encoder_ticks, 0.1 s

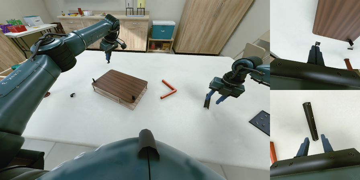R joints 88 67 -92 95 -91 87 58, 464 -383 55, 0 0 -100, -50 -86 0, 38. L joints 96 13 -87 36 -113 97 -93, 667 248 164, 15 34 -93, -92 40 0, 1. Torso joints 269. Base. Head 6 45. Camera 110 8 440, 70 7 -71, 10 -99 0
3054,2809,1003,3127,1013,3034,2713,38,3141,2193,1061,2461,768,3151,993,1,269,0,0,2048,2116,2559

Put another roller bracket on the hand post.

3049,2808,1002,3129,1011,3029,2720,38,3108,2204,1054,2481,762,3122,1014,3,269,0,0,2048,2118,2561
